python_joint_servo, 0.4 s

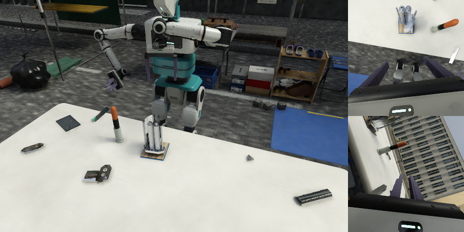R joints 18 84 -94 120 84 74 83, 370 -325 155, 97 25 6, 5 -43 90, 22. L joints 111 28 -88 94 -71 100 -93, 442 103 340, 0 -1 -100, 32 -95 1, 126. Torso joints 372. Base. Camera 1451 604 887, -75 -33 -58, -39 92 -2
right.servo_j([0.306, 1.473, -1.648, 2.093, 1.460, 1.296, 1.452])
right.gripper.move(0.022)
left.servo_j([1.932, 0.492, -1.533, 1.641, -1.231, 1.752, -1.626])
left.gripper.move(0.126)
torso.move(0.372)
base.move(0.000, 0.000, 0.000)

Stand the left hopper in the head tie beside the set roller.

right.servo_j([0.342, 1.392, -1.783, 2.066, 1.695, 1.361, 1.478])
left.servo_j([1.929, 0.493, -1.534, 1.644, -1.233, 1.748, -1.625])
torso.move(0.374)
